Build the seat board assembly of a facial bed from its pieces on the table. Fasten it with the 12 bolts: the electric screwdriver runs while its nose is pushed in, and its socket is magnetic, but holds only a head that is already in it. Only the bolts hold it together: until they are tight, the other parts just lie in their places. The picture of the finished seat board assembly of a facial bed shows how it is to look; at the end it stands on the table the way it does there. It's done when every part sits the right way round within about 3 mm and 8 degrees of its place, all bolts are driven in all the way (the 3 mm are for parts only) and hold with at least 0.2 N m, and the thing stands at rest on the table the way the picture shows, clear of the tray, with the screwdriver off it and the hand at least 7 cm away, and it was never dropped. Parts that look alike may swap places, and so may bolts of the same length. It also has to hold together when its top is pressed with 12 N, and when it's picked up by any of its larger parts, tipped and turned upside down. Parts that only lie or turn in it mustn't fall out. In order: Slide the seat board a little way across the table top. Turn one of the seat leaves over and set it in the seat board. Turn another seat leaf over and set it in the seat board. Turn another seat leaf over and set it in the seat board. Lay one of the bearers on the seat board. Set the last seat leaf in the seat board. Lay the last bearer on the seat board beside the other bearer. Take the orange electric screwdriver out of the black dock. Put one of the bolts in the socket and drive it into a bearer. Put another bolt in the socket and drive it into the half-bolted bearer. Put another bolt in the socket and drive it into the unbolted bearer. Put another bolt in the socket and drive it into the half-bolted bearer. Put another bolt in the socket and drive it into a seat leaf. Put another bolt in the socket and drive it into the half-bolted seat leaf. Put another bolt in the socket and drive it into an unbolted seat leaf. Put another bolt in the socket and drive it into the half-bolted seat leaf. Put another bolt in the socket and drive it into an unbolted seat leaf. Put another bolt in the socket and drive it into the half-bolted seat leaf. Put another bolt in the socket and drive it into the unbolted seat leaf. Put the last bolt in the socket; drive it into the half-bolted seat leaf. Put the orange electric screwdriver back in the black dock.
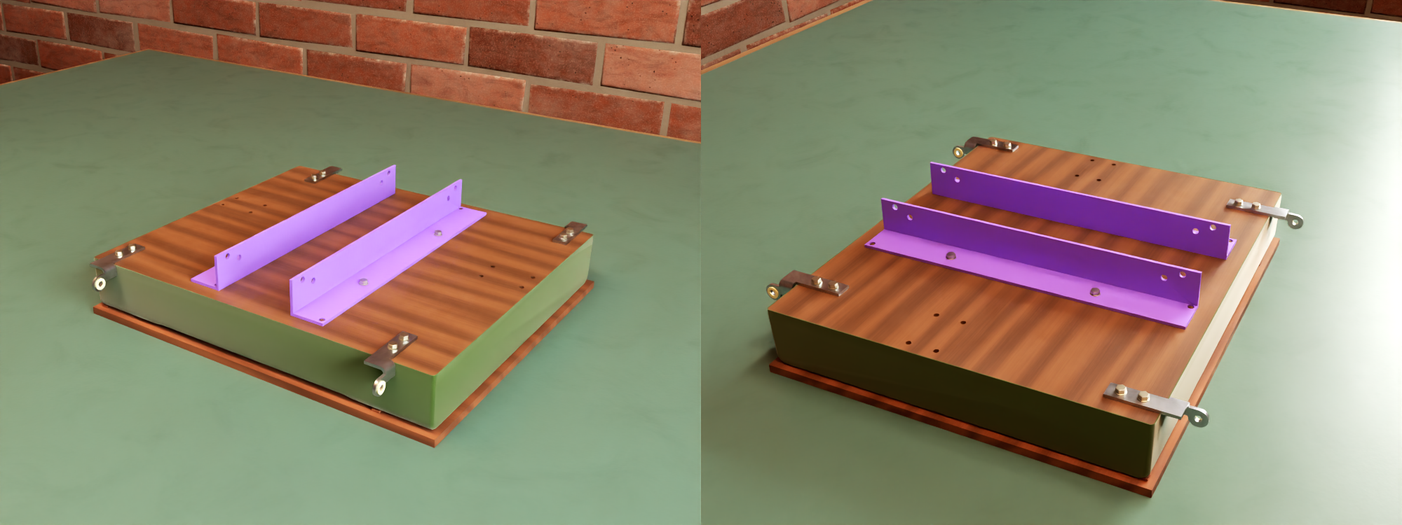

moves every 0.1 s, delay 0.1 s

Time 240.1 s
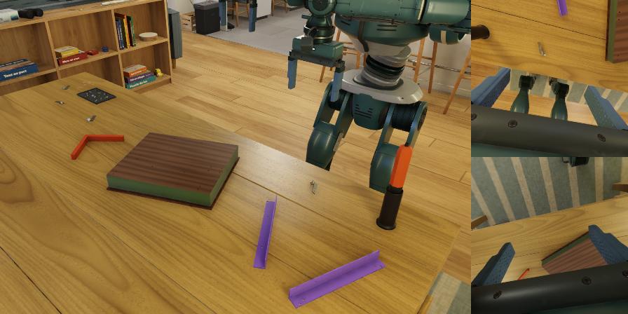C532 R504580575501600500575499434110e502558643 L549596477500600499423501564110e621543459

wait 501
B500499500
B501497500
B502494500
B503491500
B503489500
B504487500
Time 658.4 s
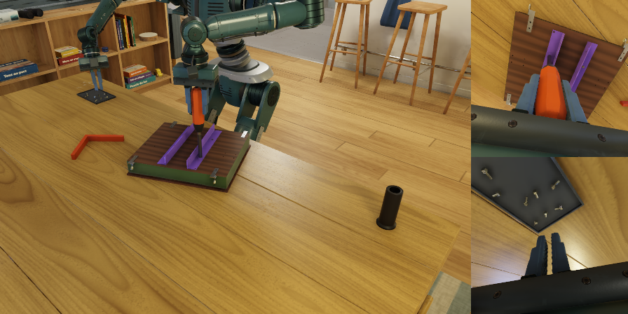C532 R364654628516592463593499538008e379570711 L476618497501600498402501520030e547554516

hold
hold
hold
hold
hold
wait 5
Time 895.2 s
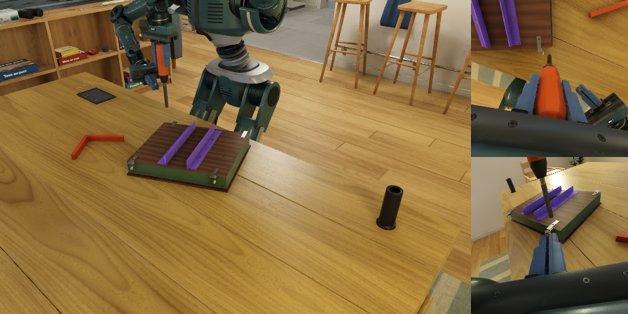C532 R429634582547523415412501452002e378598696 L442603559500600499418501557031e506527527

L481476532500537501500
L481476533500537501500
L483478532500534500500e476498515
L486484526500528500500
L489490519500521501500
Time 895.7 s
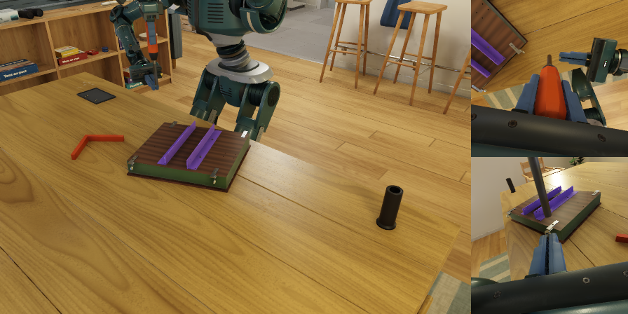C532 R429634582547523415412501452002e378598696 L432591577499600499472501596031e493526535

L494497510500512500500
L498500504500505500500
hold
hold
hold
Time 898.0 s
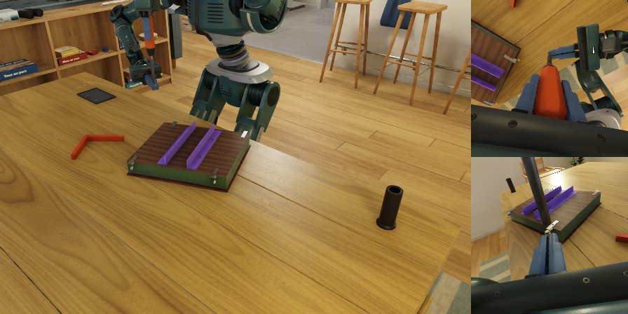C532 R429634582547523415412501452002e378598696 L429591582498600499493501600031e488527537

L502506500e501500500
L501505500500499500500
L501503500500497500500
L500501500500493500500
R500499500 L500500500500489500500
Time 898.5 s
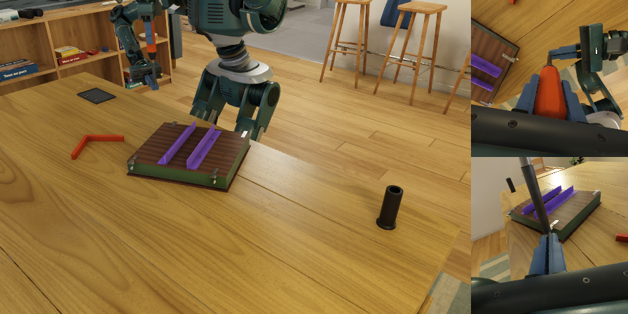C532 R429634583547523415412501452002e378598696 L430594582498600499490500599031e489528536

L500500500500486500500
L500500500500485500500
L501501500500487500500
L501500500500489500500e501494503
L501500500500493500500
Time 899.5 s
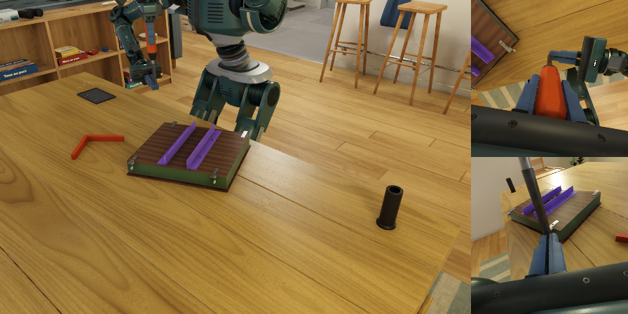C532 R429634582547523415412501452002e378598696 L431594582498600499466500594031e489525537

hold
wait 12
R500500500499500500500
hold
hold
hold
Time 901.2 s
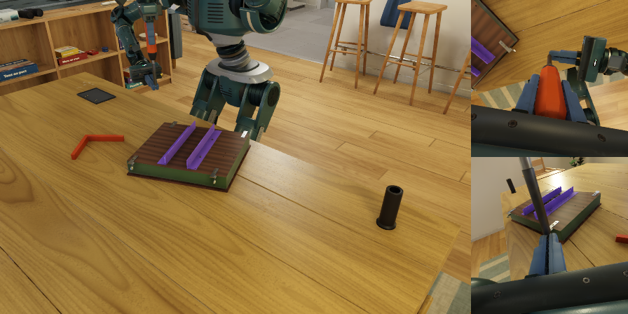C532 R429634583547522415412501452002e378598696 L431594582498600499466500594031e489525537

hold
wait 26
R500500500500500500514
R500500500500500500505
hold
hold
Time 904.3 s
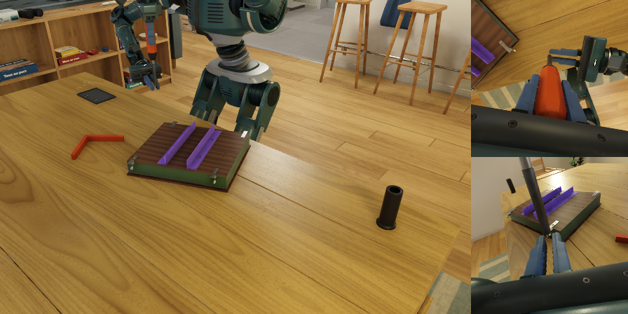C532 R429634582547522415412500452005e378598696 L431594582498600499466500594031e489525537

R500500500500500500504
L500498500
L500497500
R499499503 L500495499
R497498506 L501493497500498500500
R493495512502500499500 L505495489500491500500
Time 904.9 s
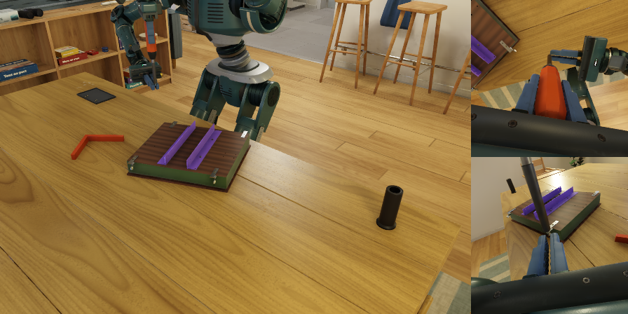C532 R429634583547522415412500452005e379598697 L431593582498600499465500594031e489525537

R489491519503501498503 L510501479500483500500
R485484526505502495500 L514508468500475500500
R481478531508503492500 L517514462500470500500e527499486
R478473534510504491500 L519517459500468500500
R478471536511504490500 L519518458500467500500
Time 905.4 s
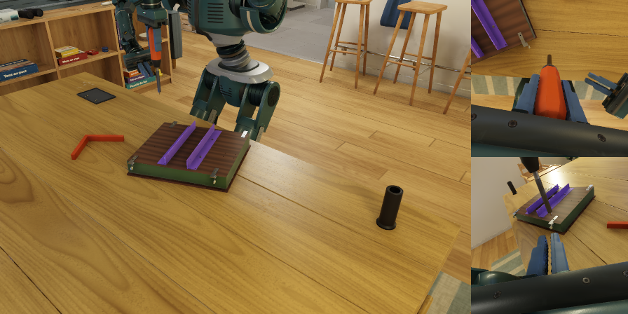C532 R421626597546527415411513456006e380583708 L437597567499600499430500572031e499525532

R478473534512504489500 L520518458500468499500
R477476531513506488500e516431509 L519518460500470499500e526504490
R473487524516509485500 L515517470500476500500
R468500517520511482500 L510516480499483500500
R464512510523514479500 L505514490499491500500
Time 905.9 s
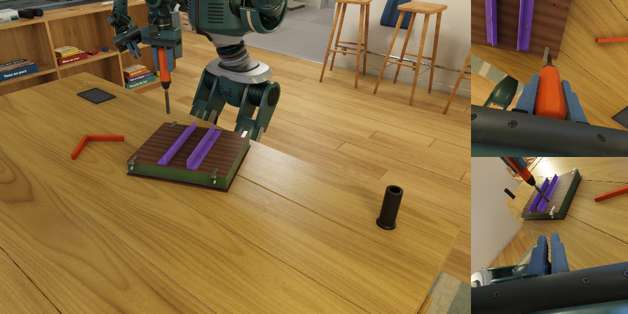C532 R408615613544539419414544475006e386546715 L447607547500600499403500526031e514528525

R461519505525516478500 L502510497500497500500
R460522504526518478500e487484472 L501505500
R461522505526520479500
R462521506525522480500
R461521507525523480500
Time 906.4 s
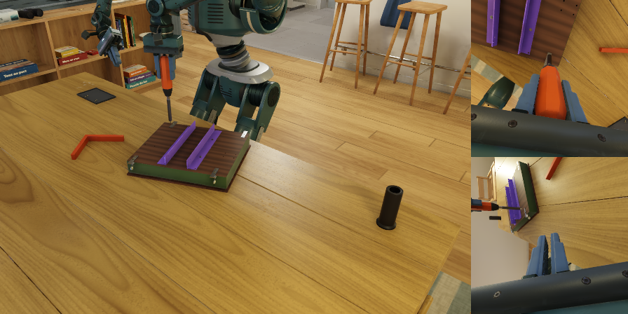C532 R387626617538558428441575529006e381536703 L448611545500600498402500520031e514530524

R462521506525524481500
R463520505524525483500e490488455
R462520506523527484500
R462520506522528485500
R463519506522528486500e493502463
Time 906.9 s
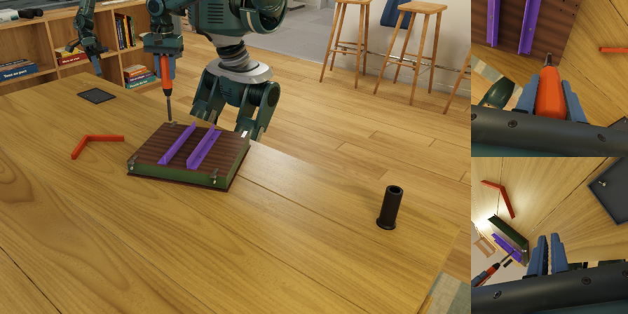C532 R367637621531576442493562578006e375529681 L448611545500600498402500521031e514530524

R466518505521529487500e494506474
R473515507520531488500e496506484
R481513508520532490500e498502488
R487510509520533491500e500499489
R492509509519534492500e501498488
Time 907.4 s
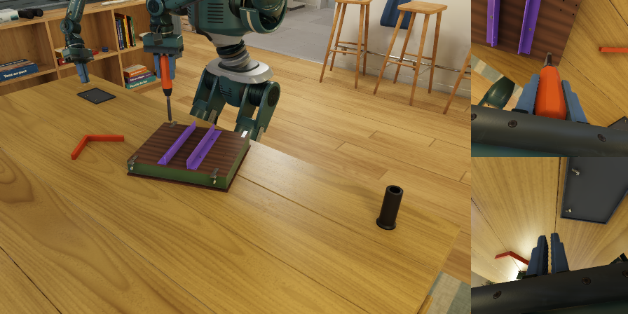C532 R353645624522589460552524582006e372532667 L448611545500600498402500521031e514529524

R493509510518534493500e502498487
R493509510517534495500e502498485
R493510510516536496500e502499483
R494509509515536497500e502500481
R494509509514536499500e502500480
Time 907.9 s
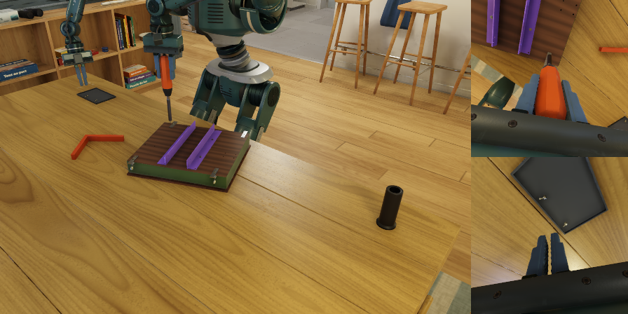C532 R349650629512597478593496535006e373531659 L448611545500600498402500521031e514530524

R493508509513536500500e502501483
R493508510512535501500e500503489
R493508509511533502500e499505494
R495506507508527503500e499504497 L500499500
R497504505506519502500e499503498
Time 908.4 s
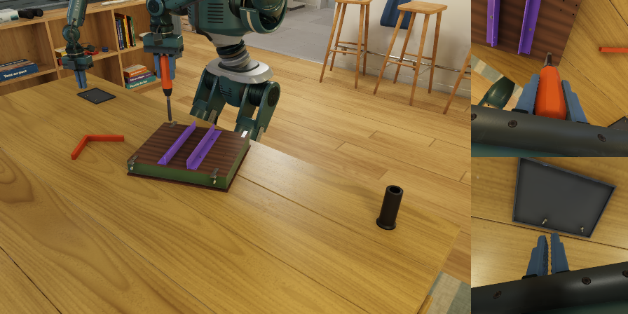C532 R346655633503600496596496472006e373532652 L448611545500600498402500521031e514529524

R499502502503511501500
hold
hold
hold
hold
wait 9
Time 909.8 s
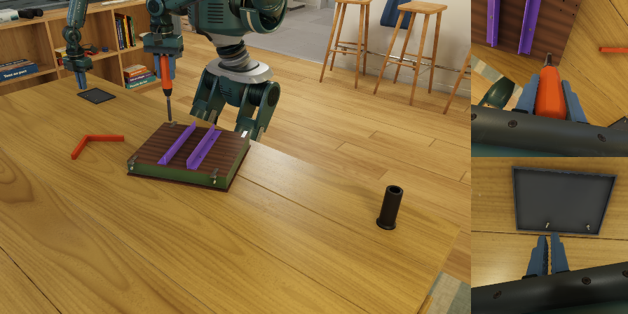C532 R345655634501600500591499459006e373533651 L448611545500600498402500521031e514530524

hold
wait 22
L500501501
L500503501
L501505502
L501506502
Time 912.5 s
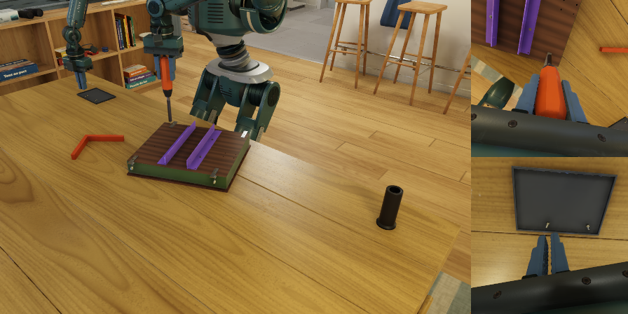C532 R345655634501600500591499459006e373533651 L448612546500600498402500521031e514530523

L501505502
L500503501
L500501500
L500500500
L500500500
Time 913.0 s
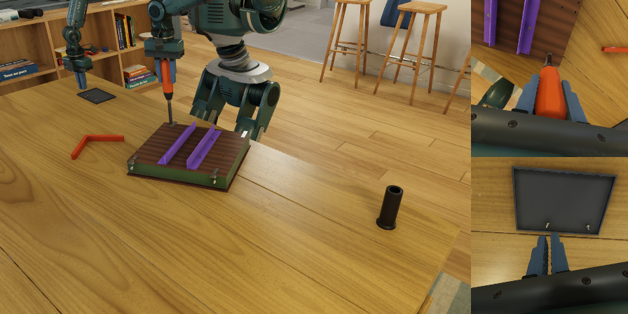C532 R345655634501600500591499459006e373533651 L448615546500600498402500521031e513531523

hold
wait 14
L500500500
L500501500
hold
L500501500
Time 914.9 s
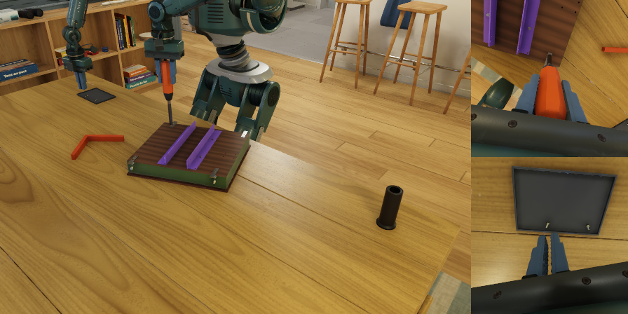C532 R345655634501600500591499459006e373533651 L448615546500600498402500521031e513531523

L500501500
hold
L500500500
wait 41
R500500500500500500504
R500503502 L500501500
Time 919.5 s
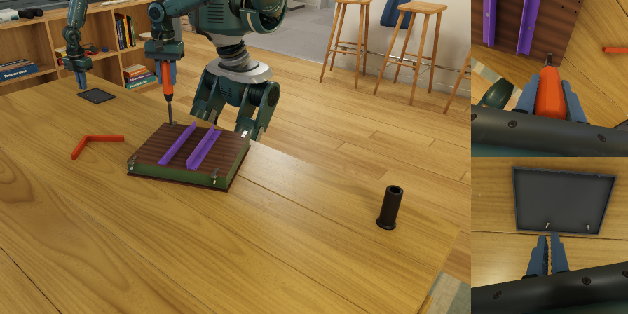C532 R345655634501600500591499459007e373533651 L448616546500600499402500521031e513531523

R501506503 L500502500
R502511505500501500500 L500504500
R503515507 L500505500
R503516507 L500505500
R503513505 L500505500
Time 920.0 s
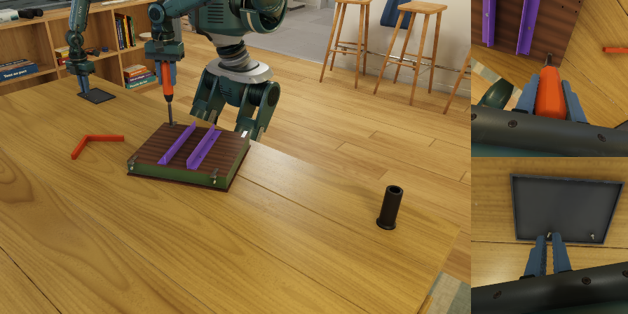C532 R346661637501600500591499458010e371536651 L448617546500600498402500521031e513532523

R502510503
R500507501
R499505500 L500504500
R500503499 L500504500
L500505500
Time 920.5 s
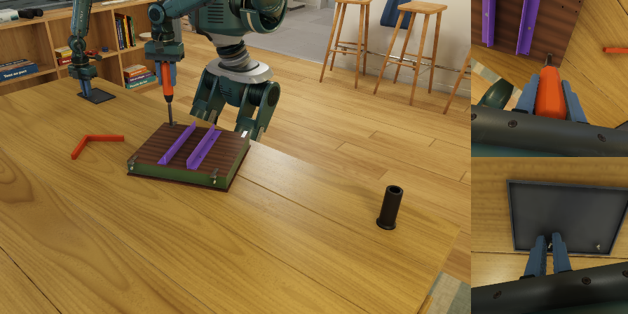C532 R347665638501600500591499458010e370540651 L448617546500600498402501521031e512532523

R500500500501500500496
L500505500
R500501500500500500497
hold
hold
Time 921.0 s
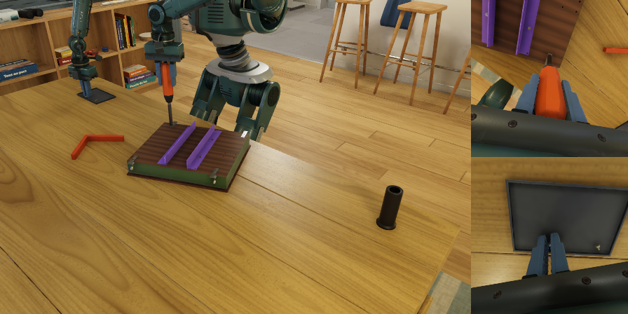C532 R347665638501600500591499458006e370540651 L448617546500600498402501520031e512532523

hold
hold
hold
hold
R500500500500499500500
